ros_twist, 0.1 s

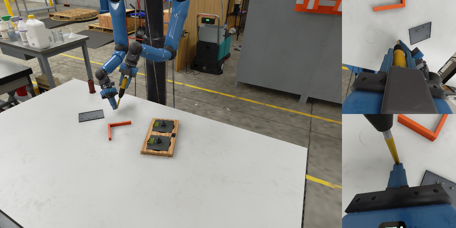R 485 -169 37, 47 44 -77, 82 -53 21, 0. L 496 -92 202, 15 -35 -92, 0 -93 36, 31. Base. Camera 1657 290 791, -83 -8 -55, -9 100 1

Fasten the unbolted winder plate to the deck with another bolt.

right_twist: {linear: {x: -0.010, y: -0.001, z: 0.000}, angular: {x: 0.01, y: -0.19, z: -0.61}}
right_gripper: {position: 0.000}
left_twist: {linear: {x: 0.000, y: 0.000, z: 0.000}, angular: {x: 0.00, y: 0.00, z: 0.00}}
left_gripper: {position: 0.000}
cmd_vel: {linear: {x: 0.000, y: 0.000}, angular: {z: 0.00}}
